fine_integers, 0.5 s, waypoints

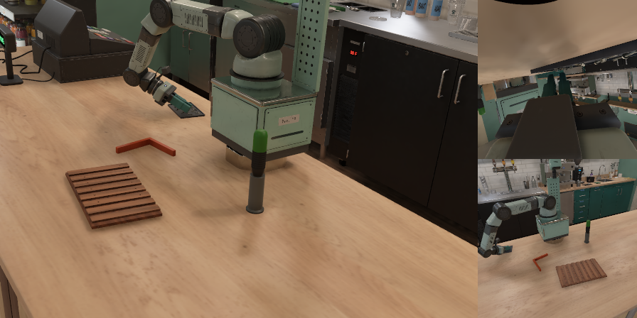R -3 -435 31, -60 64 -47, -73 -69 0, 10. Camera 1018 1282 736, -54 -73 -41, -82 57 6
-268,-43478,3109,-21974,9474,13164,1034

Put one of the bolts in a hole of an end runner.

-675,-43017,2149,-21975,9471,13160,1034
